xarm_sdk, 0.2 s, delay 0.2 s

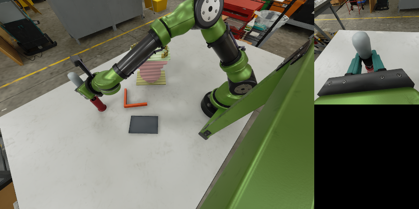R 457 467 945, 80 29 -52, 34 -94 0, 32. Camera 28 452 1291, 36 -36 -86, -71 -71 0
arm.set_servo_cartesian([456.7, 467.0, 945.2, 179.8, -58.8, 20.2])
arm.set_gripper_position(293)

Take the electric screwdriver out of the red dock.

arm.set_servo_cartesian([458.3, 467.6, 1010.7, 180.0, -59.1, 20.1])
arm.set_gripper_position(203)
